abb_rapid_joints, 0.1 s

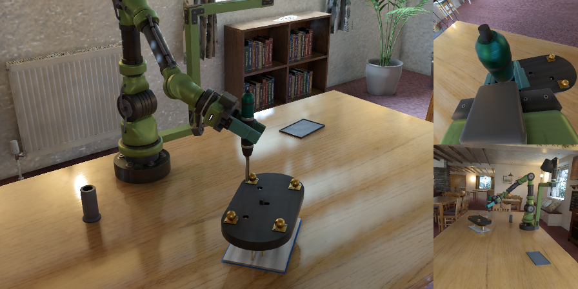R joints -15 -3 -18 135 92 41 -136, 417 100 240, 72 53 -45, 59 -81 -1, 35. Camera 1268 -612 718, -74 52 -42, 58 81 -2
MoveAbsJ [-14.6,-2.7,-17.7,134.9,92.4,40.8,-135.8], vmax, fine, tool0;
g_MoveTo 34.6;

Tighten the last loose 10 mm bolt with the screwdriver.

MoveAbsJ [-14.6,-2.1,-17.7,135.1,93.6,41.2,-137.2], vmax, fine, tool0;
g_MoveTo 0.0;
